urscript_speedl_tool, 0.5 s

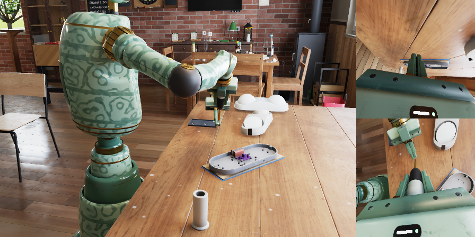R 167 335 1198, 3 83 56, 98 7 -16, 30. L 173 471 1314, -4 75 -66, 100 0 -6, 2. Base. Camera 542, -1 32 95, 100 2 0

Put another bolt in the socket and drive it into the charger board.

speedl(in_tool([0.003, -0.002, 0.015, 0.00, 0.02, -0.03]), a=5) # right
rq_move(255) # right
speedl(in_tool([-0.001, 0.003, 0.008, 0.00, -0.01, 0.00]), a=5) # left
rq_move(255) # left
set_base([0.000, 0.000, 0.000])
